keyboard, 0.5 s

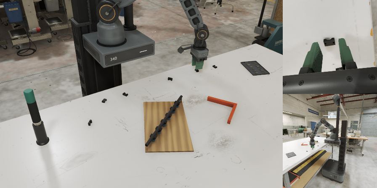R 299 695 1289, 0 100 1, -27 -1 96, 35. Base. Camera 732, 0 57 82, 100 1 0

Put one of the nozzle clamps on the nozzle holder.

> d1 f5
